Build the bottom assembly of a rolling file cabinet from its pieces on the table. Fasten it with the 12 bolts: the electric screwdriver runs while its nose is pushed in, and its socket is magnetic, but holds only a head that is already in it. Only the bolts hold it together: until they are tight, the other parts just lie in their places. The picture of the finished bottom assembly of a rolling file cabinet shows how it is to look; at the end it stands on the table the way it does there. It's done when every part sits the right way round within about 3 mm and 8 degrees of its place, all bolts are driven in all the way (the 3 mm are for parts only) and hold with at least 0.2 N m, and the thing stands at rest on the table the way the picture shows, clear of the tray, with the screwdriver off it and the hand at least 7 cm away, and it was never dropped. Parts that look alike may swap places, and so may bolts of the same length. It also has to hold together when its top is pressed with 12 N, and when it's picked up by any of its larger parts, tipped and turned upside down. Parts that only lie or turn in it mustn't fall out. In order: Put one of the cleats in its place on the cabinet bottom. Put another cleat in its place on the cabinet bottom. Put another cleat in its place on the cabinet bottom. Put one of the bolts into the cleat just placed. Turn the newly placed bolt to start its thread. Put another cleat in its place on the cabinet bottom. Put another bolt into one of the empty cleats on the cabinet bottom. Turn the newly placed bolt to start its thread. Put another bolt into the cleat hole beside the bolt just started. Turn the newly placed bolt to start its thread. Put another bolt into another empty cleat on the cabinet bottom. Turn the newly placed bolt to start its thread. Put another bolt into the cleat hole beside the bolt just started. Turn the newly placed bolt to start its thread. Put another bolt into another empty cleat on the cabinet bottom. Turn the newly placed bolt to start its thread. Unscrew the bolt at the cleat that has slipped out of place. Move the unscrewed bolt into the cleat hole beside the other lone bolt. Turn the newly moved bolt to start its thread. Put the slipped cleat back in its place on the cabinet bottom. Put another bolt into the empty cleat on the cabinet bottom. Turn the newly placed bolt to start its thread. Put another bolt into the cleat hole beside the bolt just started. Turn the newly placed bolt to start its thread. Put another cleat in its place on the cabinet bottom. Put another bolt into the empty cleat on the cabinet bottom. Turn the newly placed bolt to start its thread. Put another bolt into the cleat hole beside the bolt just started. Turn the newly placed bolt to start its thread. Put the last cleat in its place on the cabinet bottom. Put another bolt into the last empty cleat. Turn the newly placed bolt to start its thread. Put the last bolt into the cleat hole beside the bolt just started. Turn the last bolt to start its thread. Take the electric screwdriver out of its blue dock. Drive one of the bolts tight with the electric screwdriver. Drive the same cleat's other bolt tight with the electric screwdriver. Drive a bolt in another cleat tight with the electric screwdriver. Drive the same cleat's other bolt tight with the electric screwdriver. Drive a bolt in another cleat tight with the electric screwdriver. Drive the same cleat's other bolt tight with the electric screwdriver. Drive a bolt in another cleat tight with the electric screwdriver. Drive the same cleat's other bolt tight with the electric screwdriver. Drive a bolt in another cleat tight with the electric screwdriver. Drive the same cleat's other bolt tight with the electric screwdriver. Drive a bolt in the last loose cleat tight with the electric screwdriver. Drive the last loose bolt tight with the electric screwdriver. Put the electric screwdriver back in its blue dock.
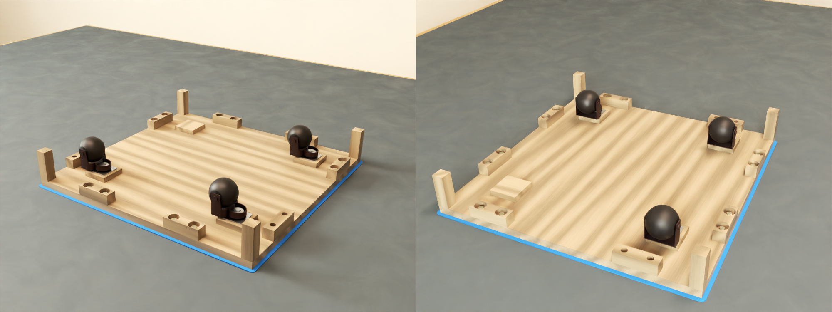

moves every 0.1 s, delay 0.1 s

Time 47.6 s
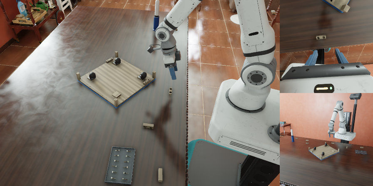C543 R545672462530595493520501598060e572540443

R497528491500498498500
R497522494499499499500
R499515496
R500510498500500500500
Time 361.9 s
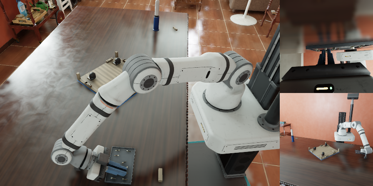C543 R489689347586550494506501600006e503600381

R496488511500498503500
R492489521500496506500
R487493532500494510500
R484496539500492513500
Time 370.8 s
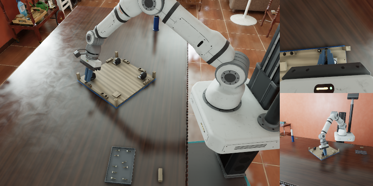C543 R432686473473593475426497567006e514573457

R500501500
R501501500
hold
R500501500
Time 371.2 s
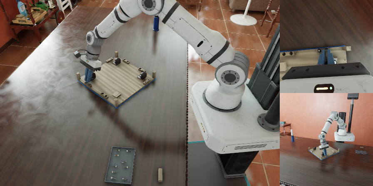C543 R432687473473593475426497567006e514573457

R500502500
hold
hold
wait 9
R500500500
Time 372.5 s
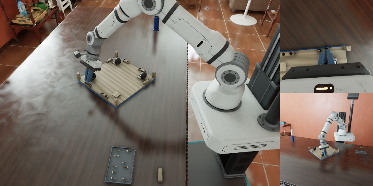C543 R432687473473593475426497567006e514574457

R500498500
R500497500
R499498500499500500500
hold
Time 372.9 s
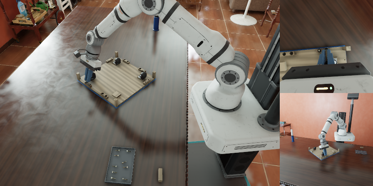C543 R432686473473593475426497567006e514573457

R499501500
R500501500
R500502500
R500502500
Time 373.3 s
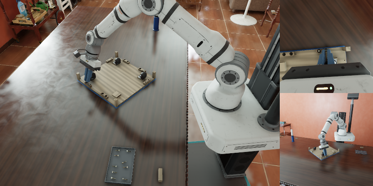C543 R432687473473593474426498567006e514574457

hold
R500501499
hold
R500502500
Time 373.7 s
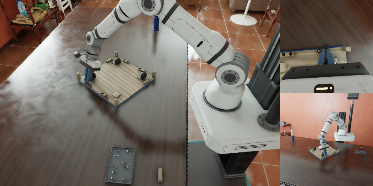C543 R432687473473593474426498567006e514574457

hold
hold
hold
hold
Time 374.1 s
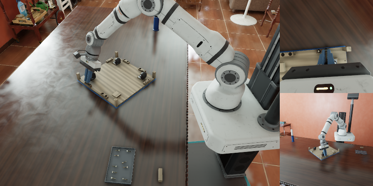C543 R432688473473593474426498567006e513574457

hold
hold
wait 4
R501499500499500501500
hold
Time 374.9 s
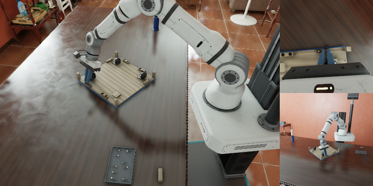C543 R432688473473593474426498567006e514574457

R500500501
R500500500500500500507
R500500500
hold
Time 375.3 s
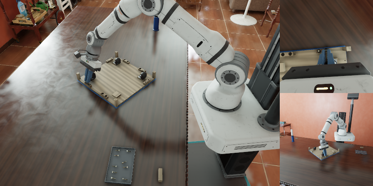C543 R432688473473592473426498567012e514574457

hold
hold
hold
hold
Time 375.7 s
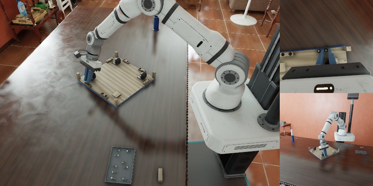C543 R432687473472592473426498567013e514574457

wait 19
R500500500500500500503
R500498500
R500496500502500499500
R500496500504500496500
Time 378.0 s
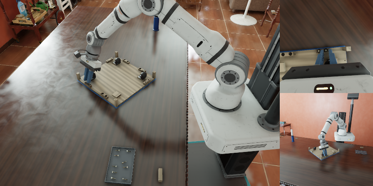C543 R432687473473593474426497567016e514574457

R499497499506500494500
R499499499508500492500
R500499499509499490500
R500499498510499490500
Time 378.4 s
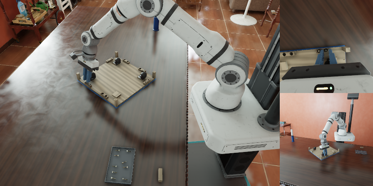C543 R432686472484597484426499567016e512575453

R499499499510500490500
R499498498508500492500
R499499499506500493500
R500499499505500495500
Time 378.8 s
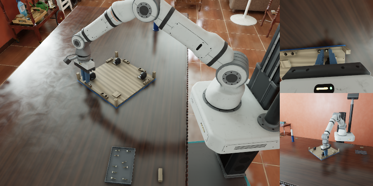C543 R431685472496600496425500566016e508577449

R500499500504500497500
R500499500502500498500
hold
hold
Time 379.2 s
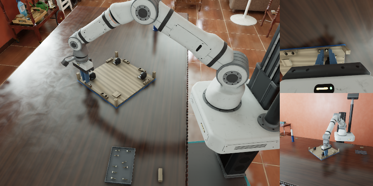C543 R431685472500600500425500567016e507578448

hold
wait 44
R500499500500500500494
R500500500
R501501501500500500494
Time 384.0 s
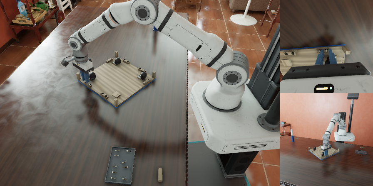C543 R431685472500600499425500567012e507578448

R501502502500500500497
R501502501
R500502500500500500497
hold
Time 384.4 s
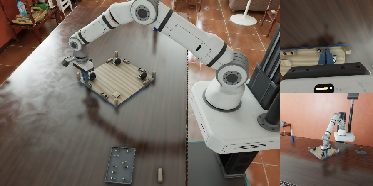C543 R432686472500600499425500567000e507579448

R499501500
R500501500
R500502500
hold
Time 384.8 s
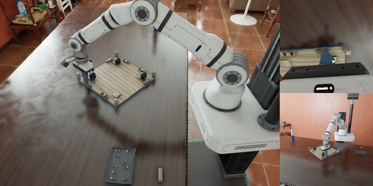C543 R431687472500600499425500567000e507579448

R500501500
hold
R500501499
R500502499
